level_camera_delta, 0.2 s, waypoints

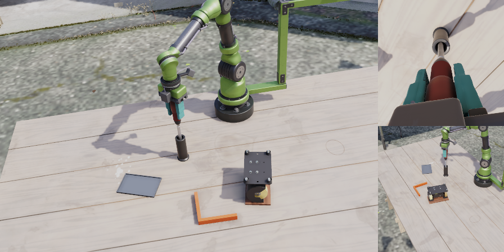R -152 985 1263, 0 100 0, -77 1 63, 35. Camera 1210, -7 64 77, 99 11 0

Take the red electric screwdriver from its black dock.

R505475505500500500466
